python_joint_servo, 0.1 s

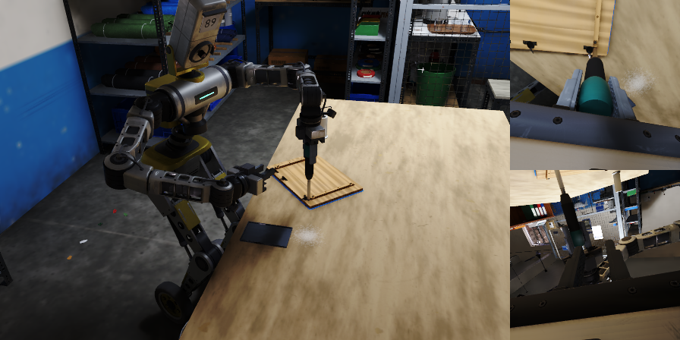R joints 74 60 -86 89 -12 60 -96, 465 -143 199, 0 99 -14, -100 0 0, 30. L joints 97 8 -87 64 94 -97 -69, 523 23 184, 0 1 -100, 83 -56 0, 36. Torso joints 328. Base. Camera 1148 -1082 888, -53 68 -51, 80 59 -4
right.servo_j([1.300, 1.054, -1.501, 1.558, -0.202, 1.047, -1.681])
right.gripper.move(0.030)
left.servo_j([1.687, 0.148, -1.514, 1.112, 1.638, -1.691, -1.201])
left.gripper.move(0.036)
torso.move(0.328)
base.move(0.000, 0.000, 0.000)

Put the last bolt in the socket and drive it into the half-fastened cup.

right.servo_j([1.299, 1.052, -1.501, 1.556, -0.200, 1.048, -1.681])
left.servo_j([1.671, 0.155, -1.518, 1.120, 1.631, -1.677, -1.201])
left.gripper.move(0.026)
